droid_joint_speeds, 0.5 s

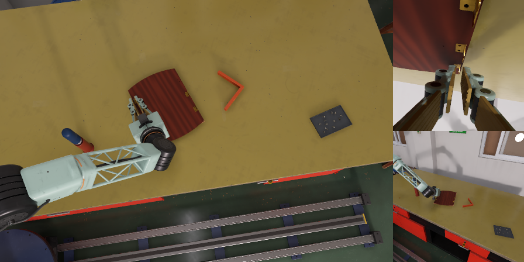R joints 71 66 69 68 69 -131, 631 -824 42, 81 28 -51, -33 94 0, 11. Torso joints 25. Base. Camera 103 -1008 1235, 29 -4 -95, -15 -99 -1

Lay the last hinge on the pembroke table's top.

[0.01, -0.07, 0.04, -0.04, 0.00, 0.06, 0.94, 0.000, 0.000, 0.000, 0.000]
